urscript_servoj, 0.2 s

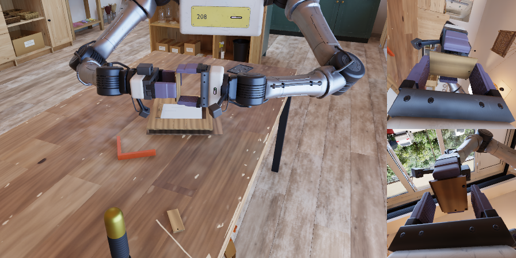R joints 38 38 -43 99 -48 51 -74, 514 -91 338, 1 100 0, -100 1 1, 68. L joints 54 26 -68 94 139 -31 11, 514 -69 337, -1 -100 0, 0 0 100, 76. Torso joints 416. Base. Camera 1253 56 650, -85 -11 -51, -13 99 0
servoj([0.6632, 0.6659, -0.7449, 1.7234, -0.8316, 0.8968, -1.2869]) # right
rq_move(70) # right
servoj([0.9486, 0.4530, -1.1884, 1.6373, 2.4334, -0.5488, 0.1962]) # left
rq_move(48) # left
set_torso([0.416])
set_base([0.000, 0.000, 0.0000])

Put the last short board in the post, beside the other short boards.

servoj([0.6625, 0.6673, -0.7436, 1.7226, -0.8302, 0.8989, -1.2879]) # right
rq_move(56) # left
